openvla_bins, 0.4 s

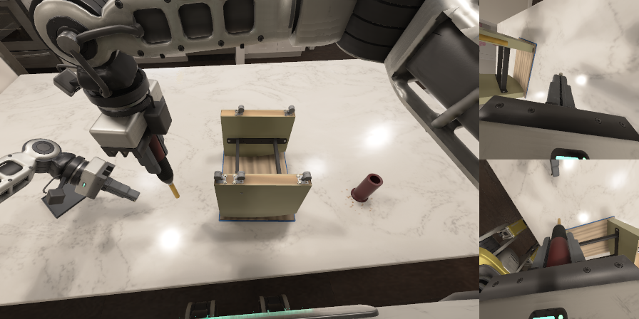R -146 -2 357, 0 60 80, 7 -80 60, 30. L -281 95 535, 77 50 41, -64 53 56, 2. Base. Head -4 53. Camera 1308, 0 -60 -80

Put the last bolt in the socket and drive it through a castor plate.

128 128 128 128 128 128 46 157 130 120 41 113 74 0 128 128 128 128 128
